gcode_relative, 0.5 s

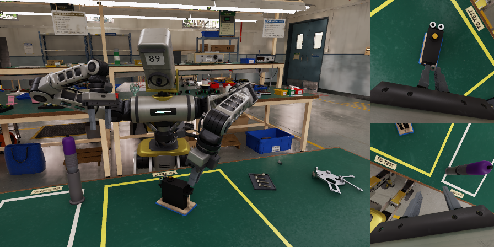R 306 -230 983, 24 1 -97, 72 -67 18, 52. L 518 81 861, -21 -26 -94, -77 64 0, 14. Base. Camera 1174 -16 1234, -95 10 -28, 11 99 -1

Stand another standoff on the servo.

T2 G91 G1 X0.2 Y-1.1 Z-9.7 A-0.1 B0.2 C0.0 S9.5
